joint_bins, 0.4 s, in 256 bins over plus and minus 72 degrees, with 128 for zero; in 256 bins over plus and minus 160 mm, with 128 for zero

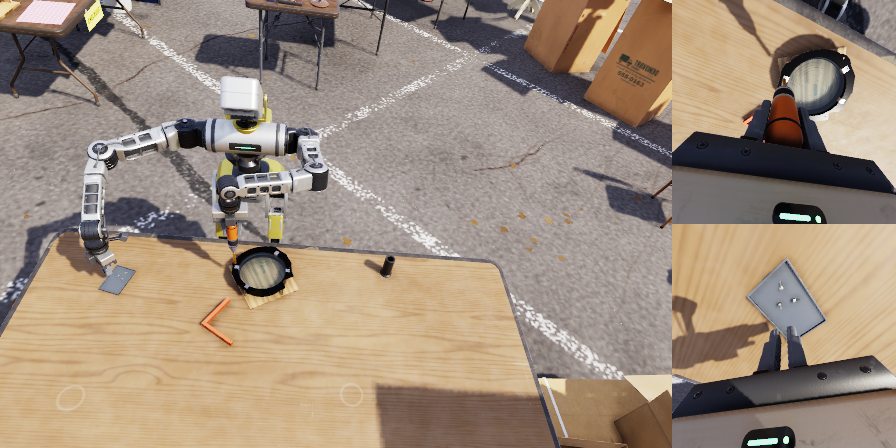R joints 87 64 -104 74 -88 72 -127, 478 -457 63, 3 -2 -100, 68 73 1, 10. L joints 105 10 -91 83 -76 94 -100, 435 -18 251, -1 0 -100, -10 99 1, 37. Torso joints 369. Base. Camera 1431 153 1396, -67 12 -73, 5 99 12

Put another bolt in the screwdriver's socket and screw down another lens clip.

127 127 128 127 128 127 128 24 128 128 128 128 128 128 128 62 128 128 128 128
